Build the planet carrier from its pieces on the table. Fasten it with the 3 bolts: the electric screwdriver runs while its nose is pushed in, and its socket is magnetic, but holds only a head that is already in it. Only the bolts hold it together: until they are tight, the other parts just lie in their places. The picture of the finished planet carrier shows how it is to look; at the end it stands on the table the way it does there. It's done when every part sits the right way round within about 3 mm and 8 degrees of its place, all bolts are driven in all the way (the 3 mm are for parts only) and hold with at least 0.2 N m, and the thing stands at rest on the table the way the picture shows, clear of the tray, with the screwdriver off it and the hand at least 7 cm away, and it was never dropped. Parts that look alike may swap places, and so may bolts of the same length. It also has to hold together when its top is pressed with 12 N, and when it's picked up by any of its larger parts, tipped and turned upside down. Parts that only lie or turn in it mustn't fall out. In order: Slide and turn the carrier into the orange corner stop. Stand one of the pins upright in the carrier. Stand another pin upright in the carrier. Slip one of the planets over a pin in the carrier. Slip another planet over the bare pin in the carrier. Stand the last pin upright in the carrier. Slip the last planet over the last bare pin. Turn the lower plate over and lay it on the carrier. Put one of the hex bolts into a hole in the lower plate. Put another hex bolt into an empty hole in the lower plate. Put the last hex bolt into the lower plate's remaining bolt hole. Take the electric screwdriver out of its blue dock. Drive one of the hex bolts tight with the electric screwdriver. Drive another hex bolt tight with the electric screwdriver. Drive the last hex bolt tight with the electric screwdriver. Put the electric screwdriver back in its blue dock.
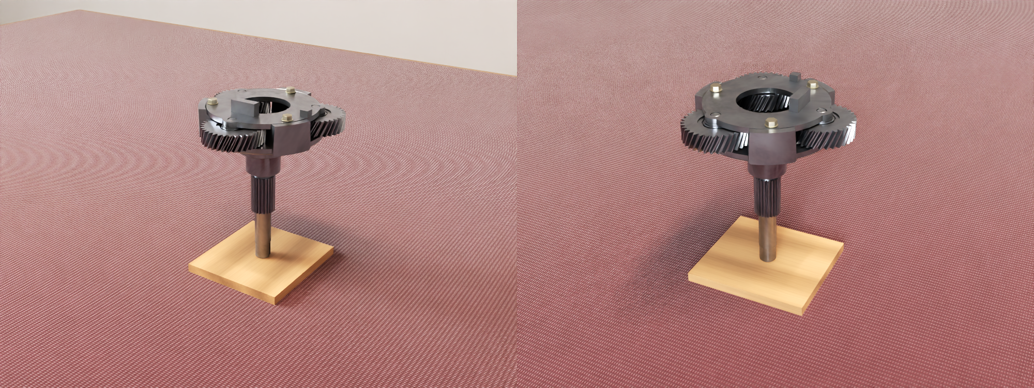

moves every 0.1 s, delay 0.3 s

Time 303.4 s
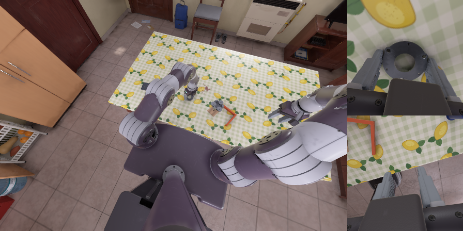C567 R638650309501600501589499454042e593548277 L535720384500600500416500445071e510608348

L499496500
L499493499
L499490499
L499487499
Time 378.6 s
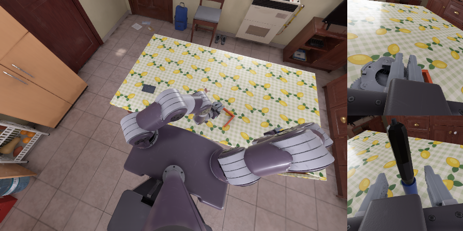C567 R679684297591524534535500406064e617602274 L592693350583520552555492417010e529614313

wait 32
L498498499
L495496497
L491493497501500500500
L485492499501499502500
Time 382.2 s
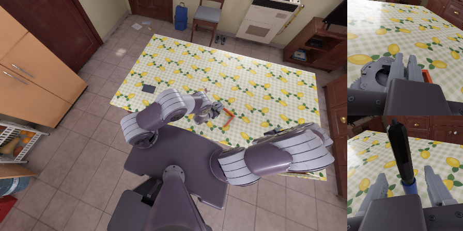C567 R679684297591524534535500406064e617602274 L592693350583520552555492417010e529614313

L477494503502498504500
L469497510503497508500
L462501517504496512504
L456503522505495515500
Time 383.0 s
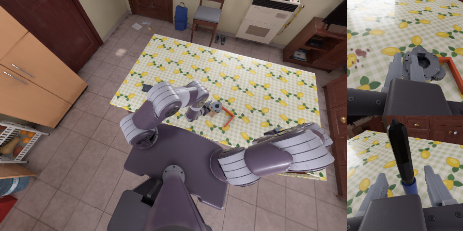C567 R679684297591524534535500406064e617602274 L568691358572535560560513421014e522603321

L449510524501498522500
L450510524500498522500
L449511523499499523500
L449512523497500523500
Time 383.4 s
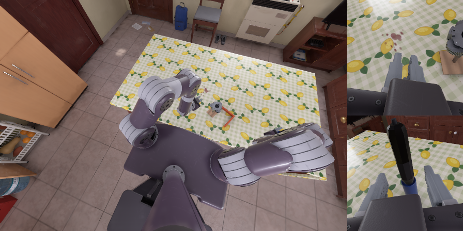C567 R679684297591524534535500406064e617602274 L547695369556553564555534424014e512596330

L449512523496501522500
L450512522494502521500
L450512522492503520500
L449511522491503519500
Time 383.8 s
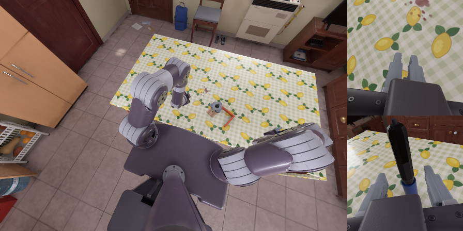C567 R679684297591524534535500406064e617602274 L525701379536570562541547422014e502591339

L449510521490504518500
L450511520489505516500
L450511519488505515500
L450510520488505513500
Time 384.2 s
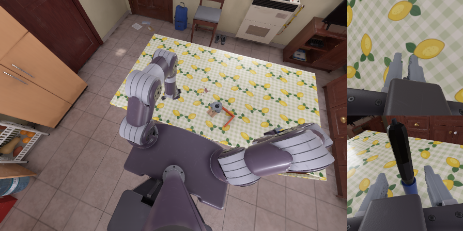C567 R679684297591524534535500406064e617602274 L504706388518585550523546414014e489588347

L451510521487505510500
L452510520487505508500
L452510519487506507500
L449509520487506505500
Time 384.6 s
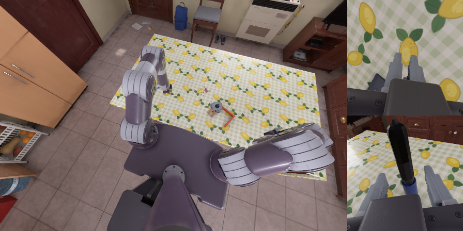C567 R679684297591524534535500406064e617602274 L484711396505595532508532406014e477591353

L450509520488505503500
L453509520489505502500
L457509518491504501500
L463510515493503501500
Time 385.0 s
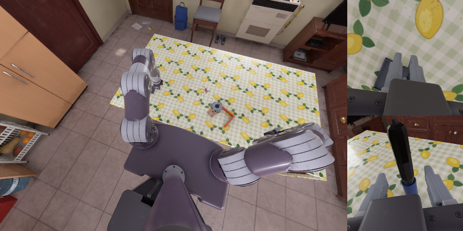C567 R679684297591524534535500406064e617602274 L463716404500599513498513401014e465600358

L472511512495502500500
L485510506498501500500
L494508501
L499504499
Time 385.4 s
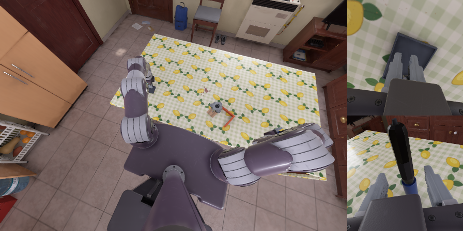C567 R679684297591524534535500406064e618602274 L448720411501600501493501400014e456616360

hold
hold
hold
hold
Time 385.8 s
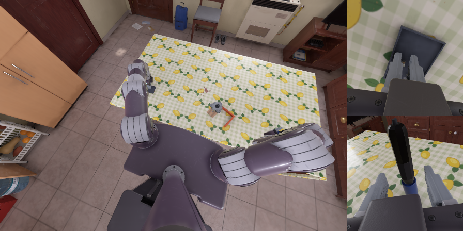C567 R679684297591524534535500406064e617602274 L447723411501600501492501400014e455619360

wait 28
L500500499500500500503
L500501499500501500500
L500503499500502500496
L500504499
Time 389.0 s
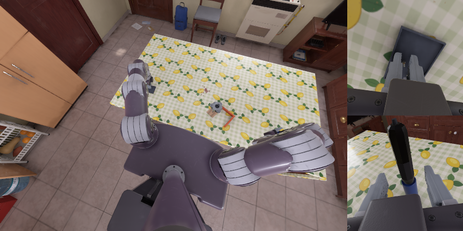C567 R679684297591524534535500406064e618602274 L447723411500600501493501400018e455619360

L500504499
L500504500
L500504499
L500504499
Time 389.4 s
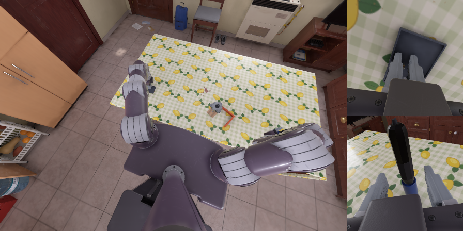C567 R679684297591524534535500406064e618602274 L447725411500600501491501400014e455621359

L500504499
L500499499
hold
hold
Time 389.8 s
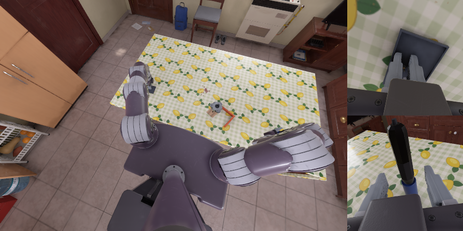C567 R679684297591524534535500406064e617602274 L447726412500600501491501400014e455624359

hold
hold
hold
L499499499500500500487
hold
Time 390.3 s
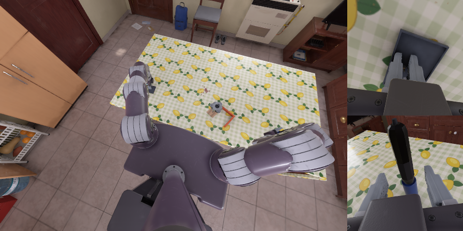C567 R679684297591524534535500406064e618602274 L447726412500600501491501400014e455623359

hold
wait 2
L500497499
L500495499
L500492499
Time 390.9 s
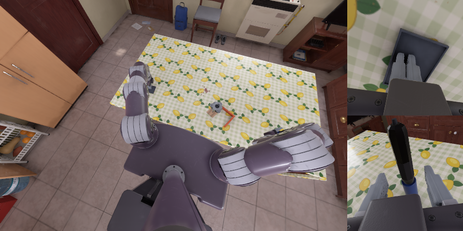C567 R679684297591524534535500406064e618602274 L447726411500600501491501400006e455623359

L500490499
L499488499
L499488499
L500492499
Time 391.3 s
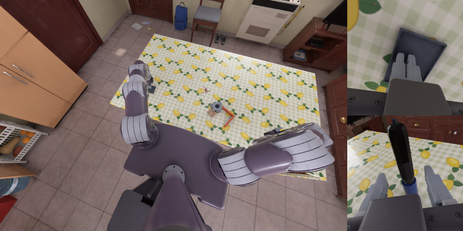C567 R679684297591524534535500406064e618602274 L447723411500600501491501400006e455620360

hold
hold
hold
hold
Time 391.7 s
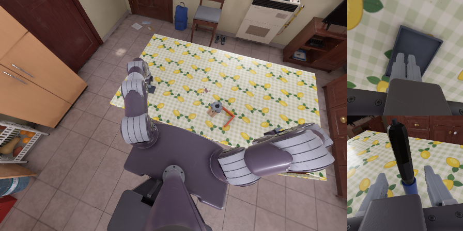C567 R679684297591524534535500406064e618602274 L447720411500600501491501400006e455616360

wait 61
L501496498
L504492497
L511491496502499500500
L519493493504499501500
L529492489507499501500
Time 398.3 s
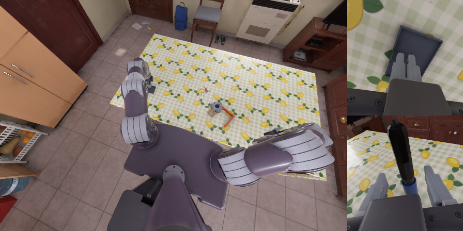C567 R679684297591524534535500406064e618602274 L447719411500600501491501400006e456614360

L537490486509498500500
L543489484511497499500
L545489483512497498500
L541491485511497496500
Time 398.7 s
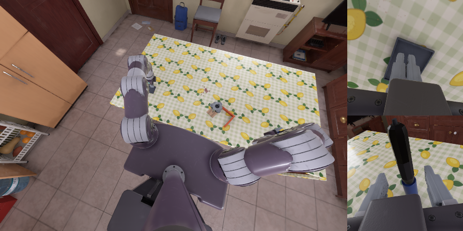C567 R679684297591524534535500406064e618602274 L458716408499600509493509401006e463602359

L534492489510497495500e520489487
L531493491509497495500e517499475
L534492490510497495500e516507461
Re501499501 L537491488511496493500e514513449
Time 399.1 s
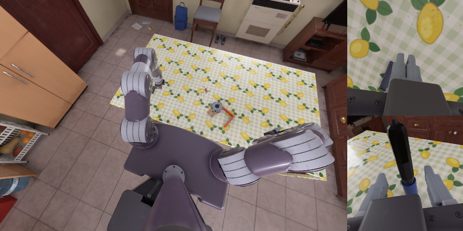C567 R679684297591524534535500406064e617602274 L475712402501596526498526404006e473593355

L540490487511496492500e511516446
L543489485510498490500e510514453
Re502500501 L545489486511500488500e512505469
L549488485511503485500e514496487
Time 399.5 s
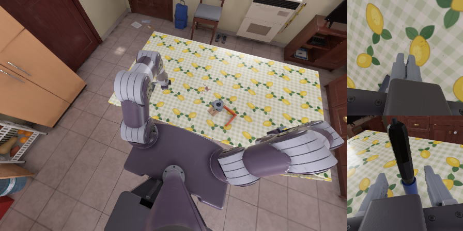C567 R679675297591524534535500406064e617592274 L490699398508590542506541409006e479588335

L554487484510508482500e516491502
L553490481508513480500e514494511
Re497501499 L554489480506518478500e511500516
L553488478503522477500
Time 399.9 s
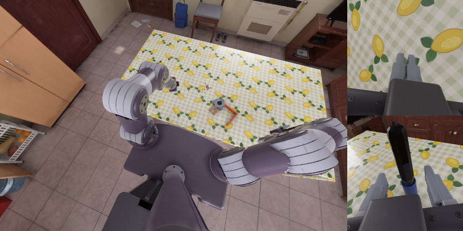C567 R680674298591524534535500406064e618592275 L510694392524579556514554417006e485587328

L551488477499524477500
L550487476496525478500
L548488476493526479500
L547488477491526481500
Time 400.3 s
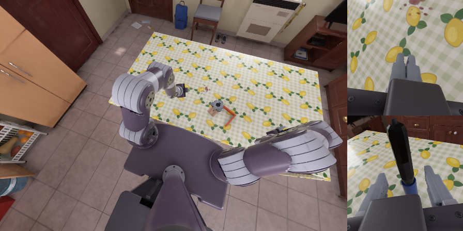C567 R679678297591524534535500406064e617596274 L534693383561562549509556418006e488593333

L546487476489526482500
L546487475487525484500
L543488475486525487500
L541488476486523490500
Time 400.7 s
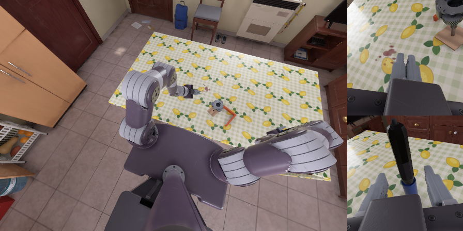C567 R679678297591524534535500406064e617596274 L556687373589543515493546411006e493600340

L536491479488520493500
L529497483491516495500e517534499
L521503488494511496500
L511506494497505498500
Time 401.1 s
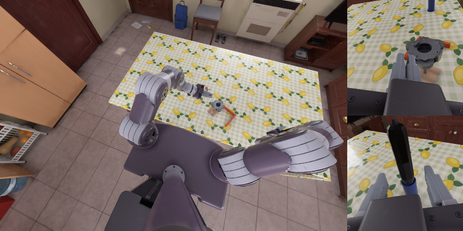C567 R679678297591524534535500406064e617596274 L575682362593525475468530410006e502612343

L503507499
hold
hold
L499500500
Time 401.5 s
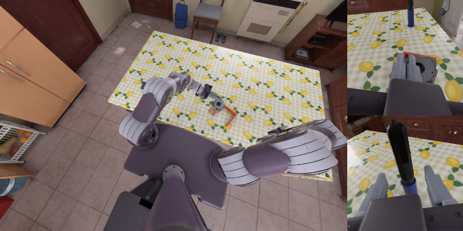C567 R679676297591524534535500406064e616593274 L583681357589519459456524414006e505619343

hold
hold
hold
hold
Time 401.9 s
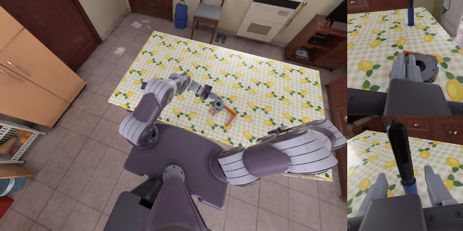C567 R679676297591524534535500406064e617593274 L583682357590519460456524413006e505620343

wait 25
L499500500
L499502500
L498502500
hold
hold
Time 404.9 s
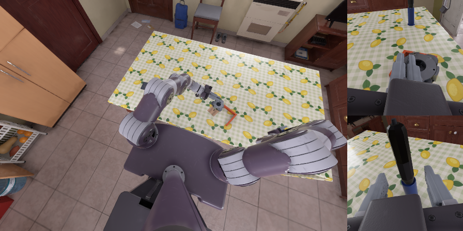C567 R679676297591524534535500406064e617593274 L583683358590519460456524414006e505621343

hold
hold
hold
hold
hold
hold
hold
hold
L499499499
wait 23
L499500499
L499501499
L499501499
L499501500
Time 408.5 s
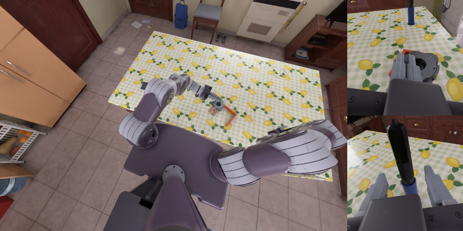C567 R679676297591524534535500406064e617593274 L582683358590519460456524413006e505621343

hold
hold
hold
hold
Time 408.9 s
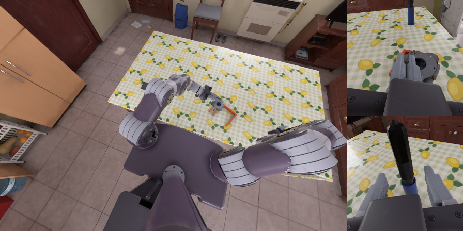C567 R679676297591524534535500406064e617593274 L583684358590519460456525414006e505622343

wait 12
L498501499
L497501499
hold
L498501498
hold
hold
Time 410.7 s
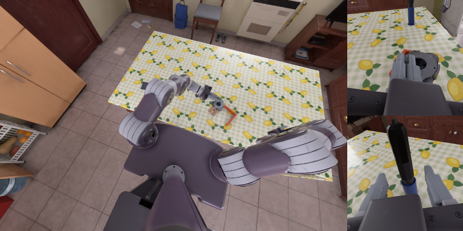C567 R679676297591524534535500406064e617593274 L582684358590519460456525413006e505622343

L500499499
L500499500
hold
L499499500
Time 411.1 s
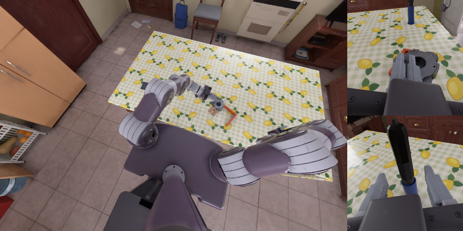C567 R679676297591524534535500406064e617593274 L582684357590519460456524413006e505622343

L498499500
hold
hold
L498499499
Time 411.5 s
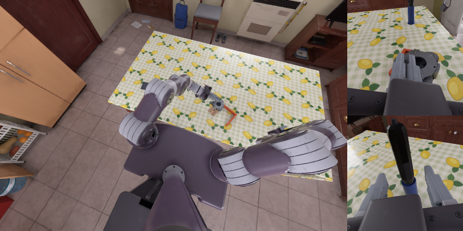C567 R679676297591524534535500406064e617593274 L582684358590519460456524414006e505622343

hold
hold
hold
hold
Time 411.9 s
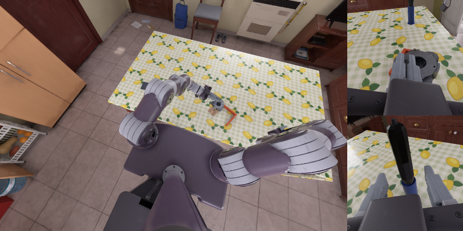C567 R679676297591524534535500406064e617593274 L582684358590519460456524413006e505622343

hold
hold
hold
hold
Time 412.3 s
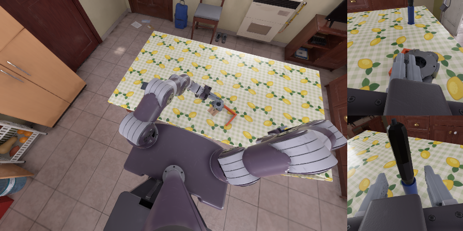C567 R679676297591524534535500406064e617593274 L582684358590519460456524413006e505622343

hold
hold
hold
hold
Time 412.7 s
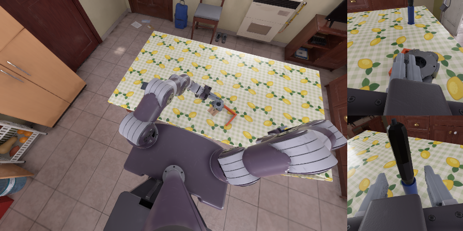C567 R679676297591524534535500406064e617593274 L582684358590519460456524413006e505622343

hold
hold
hold
hold
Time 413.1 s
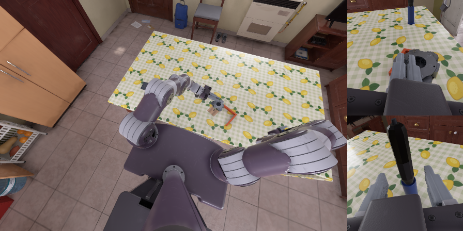C567 R679676297591524534535500406064e617593274 L582684358590519460456524413006e505622343

hold
hold
hold
hold
L499499500
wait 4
L499499499500500500515
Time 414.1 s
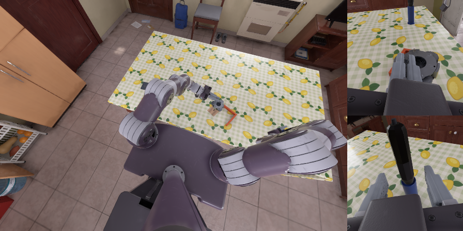C567 R679676297591524534535500406064e617593274 L582684358590519460456524413006e505622343

L499499499500500500504
hold
hold
hold
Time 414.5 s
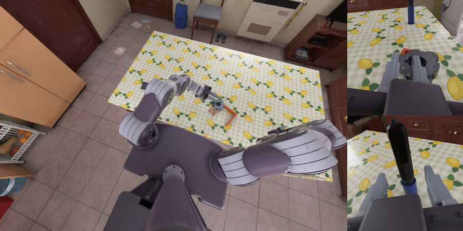C567 R679676297591524534535500406064e617593274 L582684358590519460456524413010e505622343

hold
hold
hold
hold
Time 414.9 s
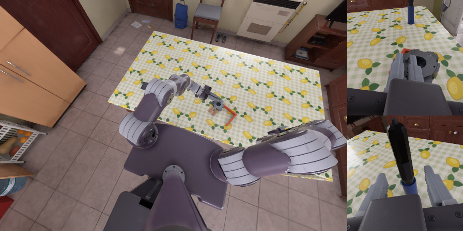C567 R679676297591524534535500406064e617593274 L582684358590519460456524413010e505622343

hold
hold
hold
L499499500
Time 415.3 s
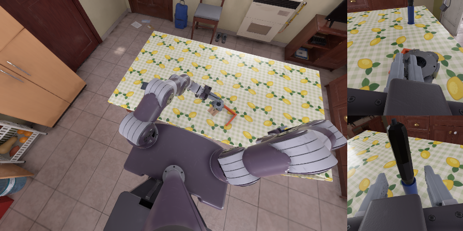C567 R679676297591524534535500406064e617593274 L582684358590519460456524413010e505622343

hold
hold
hold
hold
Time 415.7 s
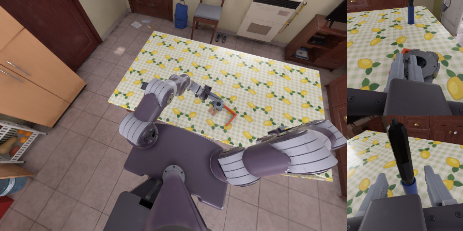C567 R679676297591524534535500406064e617593274 L582685358590519460456524413010e505622343

hold
hold
hold
hold
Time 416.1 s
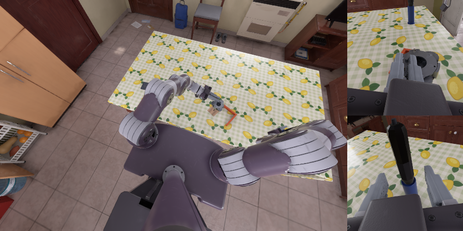C567 R679676297591524534535500406064e617593274 L582684358590519460456524413010e505622343

hold
hold
hold
hold
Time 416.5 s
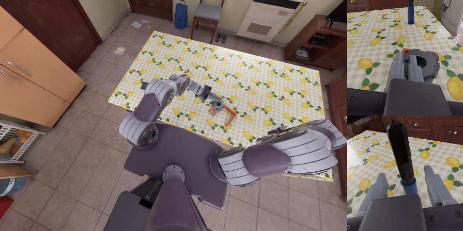C567 R679676297591524534535500406064e617593274 L582684358590519460456524413010e505622343

hold
hold
hold
hold
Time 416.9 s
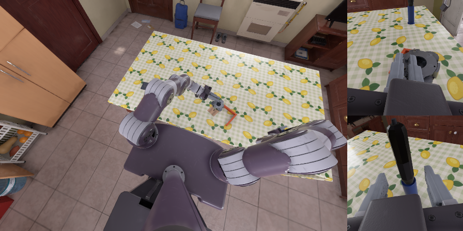C567 R679676297591524534535500406064e617593274 L582684358590519460456524413010e505622343

hold
hold
hold
hold
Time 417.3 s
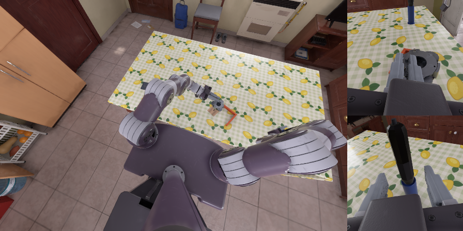C567 R679676297591524534535500406064e617593274 L582684358590519460456524413010e505622343

hold
hold
hold
hold
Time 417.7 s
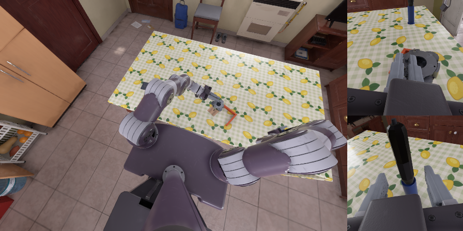C567 R679676297591524534535500406064e617593274 L582684358590519460456524413010e505622343

hold
hold
hold
hold
